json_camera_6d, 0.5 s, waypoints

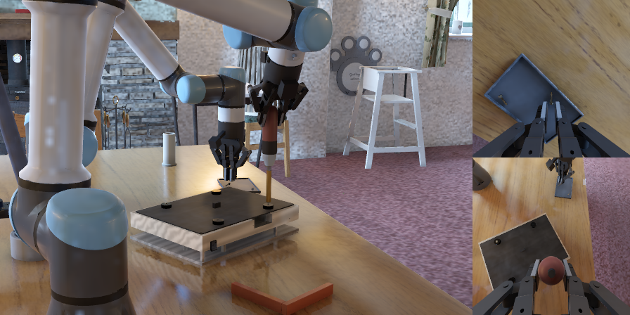R 77 -91 1528, -16 76 63, 94 -7 33, 33. L -18 41 2001, -3 98 22, -85 -14 52, 11. Camera 525, 2 -97 -22
{"right": {"position": [0.077, -0.091, 1.528], "rotation": [-0.297, -0.644, 0.705, 0.941, -0.072, 0.330], "gripper": 0.033}, "left": {"position": [-0.018, 0.041, 2.001], "rotation": [-0.533, 0.168, -0.829, -0.846, -0.138, 0.515], "gripper": 0.011}}

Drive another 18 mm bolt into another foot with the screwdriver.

{"right": {"position": [0.077, -0.086, 1.528], "rotation": [-0.295, -0.645, 0.705, 0.941, -0.070, 0.331], "gripper": 0.023}, "left": {"position": [-0.018, 0.041, 2.001], "rotation": [-0.533, 0.168, -0.829, -0.846, -0.138, 0.515], "gripper": 0.011}}
